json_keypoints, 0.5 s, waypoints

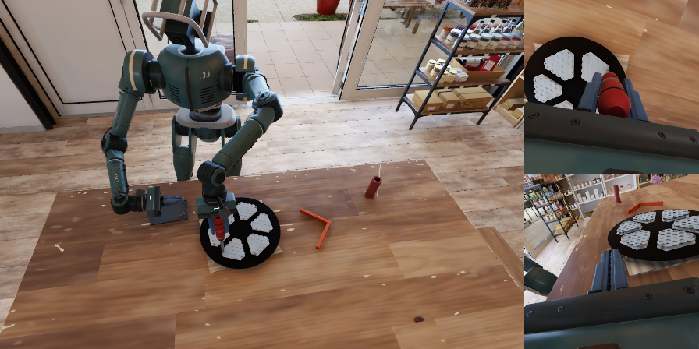R 473 -12 99, -24 96 -13, 97 24 0, 2. L 656 169 209, 25 6 -97, 24 -97 0, 30. Base. Camera 1100 282 983, -66 1 -75, -2 100 4
{"right": {"points": [501.5, -127.2, 115.0, 462.7, -14.3, 99.1, 483.6, -9.1, 99.0]}, "left": {"points": [625.6, 161.8, 324.4, 661.9, 145.2, 208.5, 650.1, 193.4, 208.5]}, "base": [0.0, 0.0, 0.000]}

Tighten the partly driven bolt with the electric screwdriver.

{"right": {"points": [501.2, -127.2, 114.9, 463.1, -14.1, 99.0, 482.6, -9.3, 98.9]}, "left": {"points": [624.9, 162.1, 319.9, 657.6, 159.9, 204.0, 652.9, 179.3, 204.0]}, "base": [0.2, 0.4, 0.000]}
